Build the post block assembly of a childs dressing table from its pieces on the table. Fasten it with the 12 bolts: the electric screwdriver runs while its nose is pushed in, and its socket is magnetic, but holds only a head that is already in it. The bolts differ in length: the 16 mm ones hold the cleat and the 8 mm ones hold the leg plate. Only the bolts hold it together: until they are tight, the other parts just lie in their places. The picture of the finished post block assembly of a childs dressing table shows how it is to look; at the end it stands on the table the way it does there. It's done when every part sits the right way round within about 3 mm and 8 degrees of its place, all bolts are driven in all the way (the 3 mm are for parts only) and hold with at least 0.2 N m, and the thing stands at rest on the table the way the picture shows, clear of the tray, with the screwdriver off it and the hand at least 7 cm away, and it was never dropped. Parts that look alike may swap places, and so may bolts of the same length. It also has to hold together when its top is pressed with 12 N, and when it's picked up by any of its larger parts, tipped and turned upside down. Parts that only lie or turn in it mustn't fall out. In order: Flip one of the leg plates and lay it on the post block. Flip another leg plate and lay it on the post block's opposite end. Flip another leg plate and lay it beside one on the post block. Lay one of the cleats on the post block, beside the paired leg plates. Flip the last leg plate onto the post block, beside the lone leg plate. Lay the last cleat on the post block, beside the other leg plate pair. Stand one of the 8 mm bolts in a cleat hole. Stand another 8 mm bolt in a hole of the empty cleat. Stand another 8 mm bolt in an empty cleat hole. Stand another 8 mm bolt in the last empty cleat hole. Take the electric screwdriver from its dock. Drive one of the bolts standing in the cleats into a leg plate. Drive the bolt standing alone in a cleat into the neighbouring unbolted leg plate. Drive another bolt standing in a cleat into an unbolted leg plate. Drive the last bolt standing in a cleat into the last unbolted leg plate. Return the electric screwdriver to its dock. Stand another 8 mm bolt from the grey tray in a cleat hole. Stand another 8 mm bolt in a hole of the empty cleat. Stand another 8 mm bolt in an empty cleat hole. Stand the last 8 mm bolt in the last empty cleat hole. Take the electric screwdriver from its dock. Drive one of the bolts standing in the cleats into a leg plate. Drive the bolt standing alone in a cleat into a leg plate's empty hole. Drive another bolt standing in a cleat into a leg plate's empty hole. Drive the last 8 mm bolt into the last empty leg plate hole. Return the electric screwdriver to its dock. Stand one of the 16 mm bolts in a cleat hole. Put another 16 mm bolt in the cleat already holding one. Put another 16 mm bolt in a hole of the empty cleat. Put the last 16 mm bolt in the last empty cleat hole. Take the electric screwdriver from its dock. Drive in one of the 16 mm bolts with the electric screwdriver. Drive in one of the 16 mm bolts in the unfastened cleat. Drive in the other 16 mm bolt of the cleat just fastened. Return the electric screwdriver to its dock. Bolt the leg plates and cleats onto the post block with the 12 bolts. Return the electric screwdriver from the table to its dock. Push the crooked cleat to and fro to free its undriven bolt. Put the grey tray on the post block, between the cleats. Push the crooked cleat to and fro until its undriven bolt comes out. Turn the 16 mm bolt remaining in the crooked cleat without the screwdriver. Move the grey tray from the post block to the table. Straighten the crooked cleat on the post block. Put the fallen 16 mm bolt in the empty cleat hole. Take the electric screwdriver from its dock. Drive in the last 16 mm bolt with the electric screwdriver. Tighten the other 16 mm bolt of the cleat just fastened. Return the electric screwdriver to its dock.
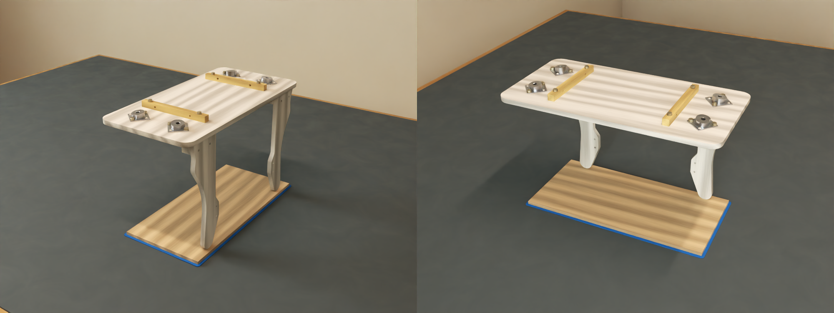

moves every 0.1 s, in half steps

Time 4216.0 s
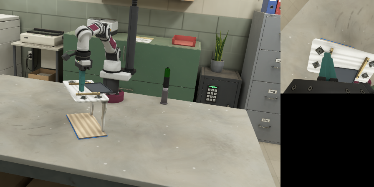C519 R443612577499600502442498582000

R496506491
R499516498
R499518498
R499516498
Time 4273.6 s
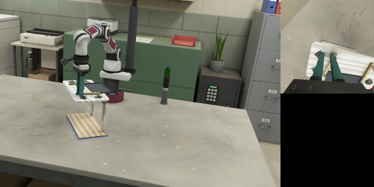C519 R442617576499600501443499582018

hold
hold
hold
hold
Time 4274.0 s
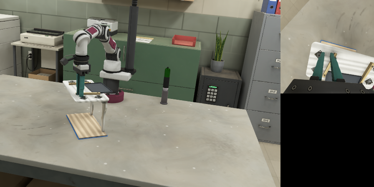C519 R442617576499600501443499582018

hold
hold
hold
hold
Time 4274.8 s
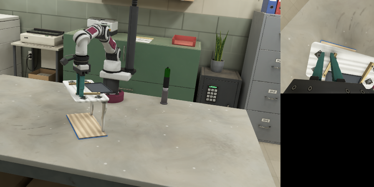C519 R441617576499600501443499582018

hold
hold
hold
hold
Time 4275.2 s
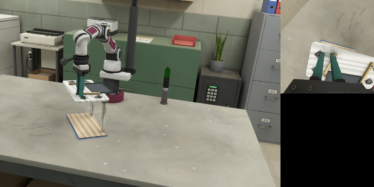C519 R441617576499600501443499582018

hold
hold
hold
hold
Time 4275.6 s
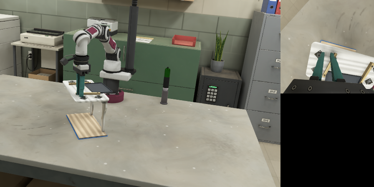C519 R441617576499600501443499582019

hold
hold
hold
hold
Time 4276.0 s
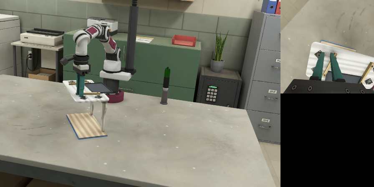C519 R441617576499600501443499582019

hold
hold
hold
hold
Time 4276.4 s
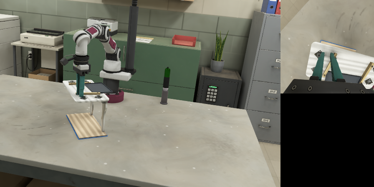C519 R441617576499600501443499582019

hold
hold
R500500497
R500500500
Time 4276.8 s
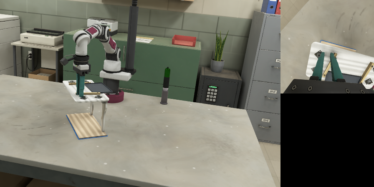C519 R441617576499600501443499582019

hold
hold
R500500500
hold
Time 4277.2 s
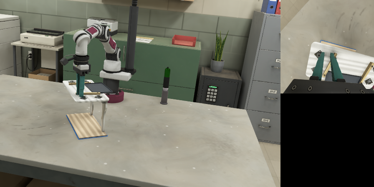C519 R441617576499600501443499582019

hold
hold
hold
hold
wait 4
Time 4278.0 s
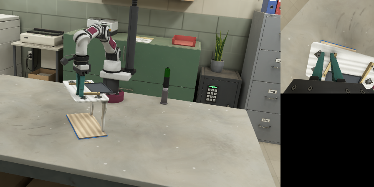C519 R441617576499600501443499582019

hold
hold
hold
hold
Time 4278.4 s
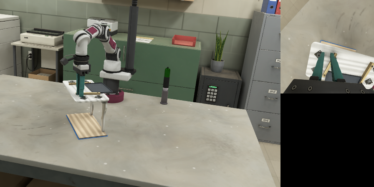C519 R441617576499600501443499582019

hold
hold
hold
hold
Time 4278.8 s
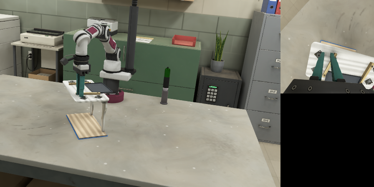C519 R441617576499600501443499582019

hold
hold
hold
hold
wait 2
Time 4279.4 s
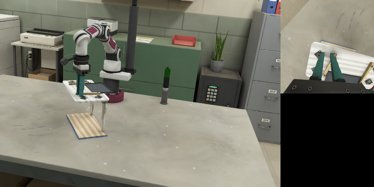C519 R441617576499600501443499582019

hold
hold
hold
hold
hold
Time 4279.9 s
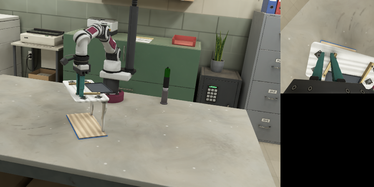C519 R441617576499600501443499582019

hold
hold
hold
hold
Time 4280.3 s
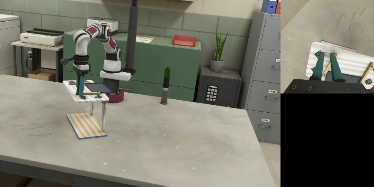C519 R441617576499600501443499582019

hold
hold
hold
hold
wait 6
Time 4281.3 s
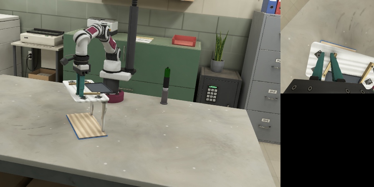C519 R441617576499600501443499582019

hold
hold
hold
hold
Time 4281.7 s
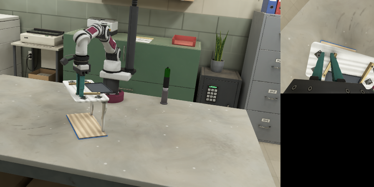C519 R441617576499600501443499582019

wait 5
R500500500500498500490
hold
hold
hold
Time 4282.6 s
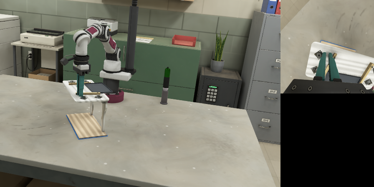C519 R441617576499600501442499581008

hold
R500492500
R498484501
R498480501
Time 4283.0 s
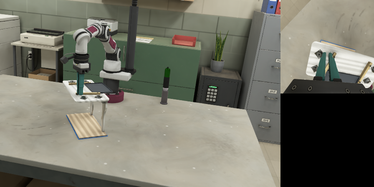C519 R441615576499600501442499581008

R500480500500502500500
R501488502500516500500
R500496500500532500500
R506498495500528500500
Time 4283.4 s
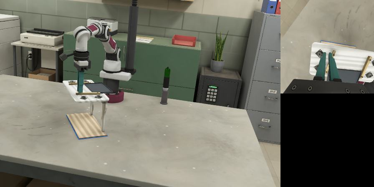C519 R441613576499600501454499589008

R513498490500512500540
R511500492500502500540
R505502496500500500540
R500500500500500500540
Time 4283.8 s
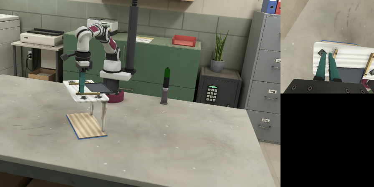C519 R443613575499600501457499590008

R500500500500500500540
R500500500500500500540
R500500500500500500540
R500498500500500500539
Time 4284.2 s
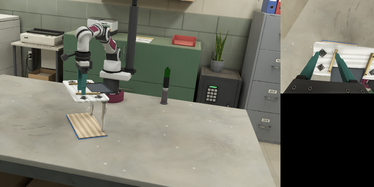C519 R443613575499600501457499590063

hold
R500500500
R500502500
R500510500
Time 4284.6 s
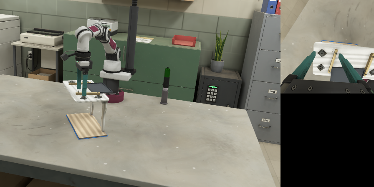C519 R443613575499600501457499590080

R500518500
R500520500
R500516500
R500512500
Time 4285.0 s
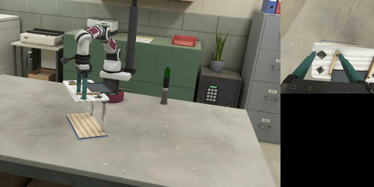C519 R443617575499600501457499590080

R500510500
hold
hold
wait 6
R500500500500500500492
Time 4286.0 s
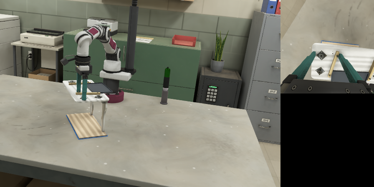C519 R443618575499600501457499590080

hold
hold
hold
R500500500500500500482
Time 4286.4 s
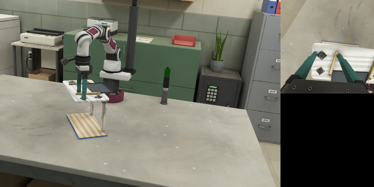C519 R443618575499600501457499590072

hold
R498502501
hold
R500502500
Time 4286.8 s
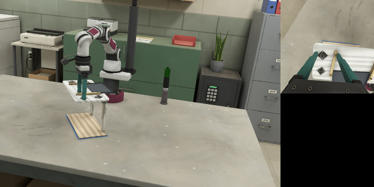C519 R444618574499600500457499590065

R500502500
R502502499
hold
hold
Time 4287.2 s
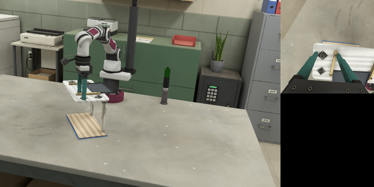C519 R444618574499600500458499591065

hold
hold
hold
hold
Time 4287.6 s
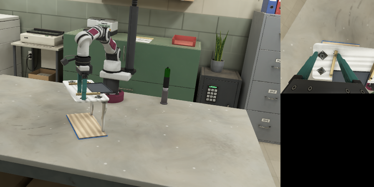C519 R444618574499600501458499591065

hold
hold
hold
hold
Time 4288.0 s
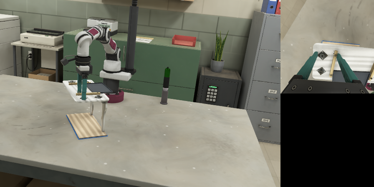C519 R444618574499600501458499591065

R502502499500496500514
R502502499500496500511
hold
hold
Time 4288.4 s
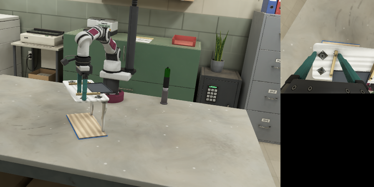C519 R444618574499600501457499590079

R502498499
R500488500
R500480500
R500476500
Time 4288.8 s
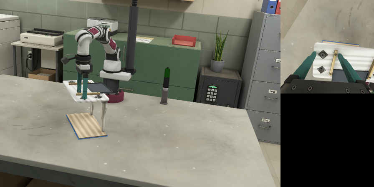C519 R444615574499600500456499590076

R500478500500514500500
R500488500500554500500
R500496500500592500484
R500500500502610499500
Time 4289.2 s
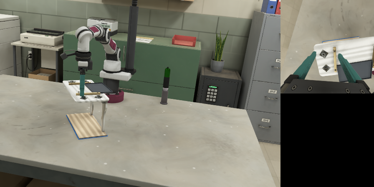C519 R444613574499600500490500600073

R500500500502612499500
R500500500500612500500
R503500508500600500500
R513498535500568500500
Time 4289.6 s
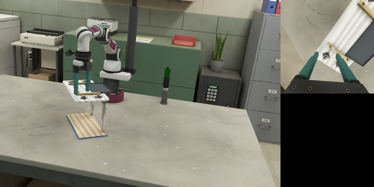C519 R444613575500600500564500577060

R523500565500538500500
R532500581500524500500
R536498585503522500500
R534496587503522500500
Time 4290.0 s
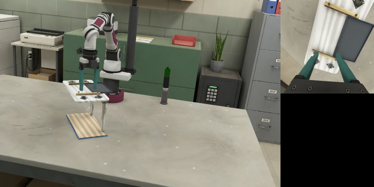C519 R450613590499600500580501560060

R533496588502522499500
R534498587502522499500
R534498582504520499500
R521498552504512499500
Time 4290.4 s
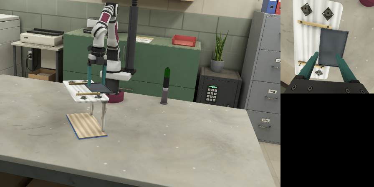C519 R456612608499600499588501547060

R510500520
R502510503
R500518500
R500520500
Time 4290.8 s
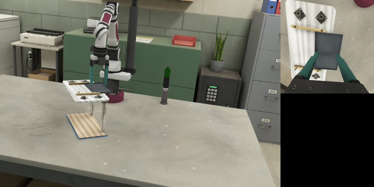C519 R457614610500600501589500545060

R499516498
R502512499
R500508500
R500504500
